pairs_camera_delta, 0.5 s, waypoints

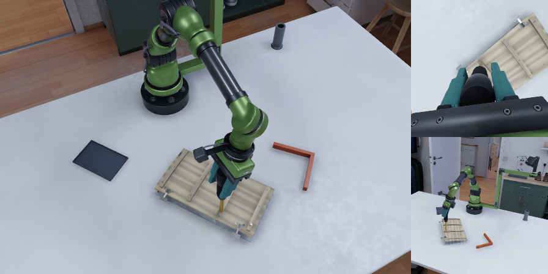R 36 117 868, -24 69 69, -53 -69 50, 39. Camera 967, 0 -59 -81

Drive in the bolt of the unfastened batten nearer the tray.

position x=-1 y=+2 z=+7 rotation rx=+1.0 ry=-0.5 rz=+0.6 grip=-39
